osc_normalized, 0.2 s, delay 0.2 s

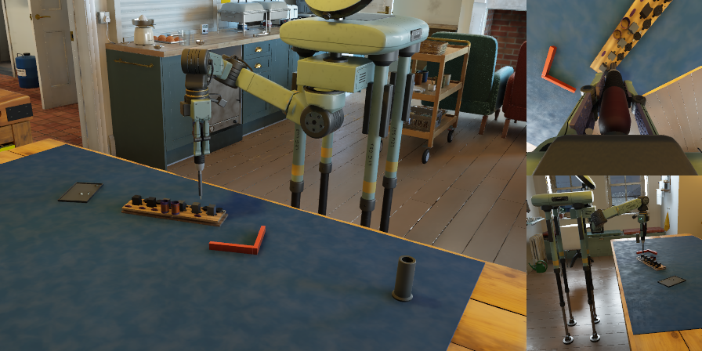R 576 -222 223, -3 0 -100, -55 -83 1, 30. Base. Camera 1696 678 707, -79 -48 -37, -53 85 2

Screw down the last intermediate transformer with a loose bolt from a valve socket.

[0.033, -0.044, -0.066, 0.003, -0.008, -0.001, 0.99, 0.000, 0.000, 0.000]
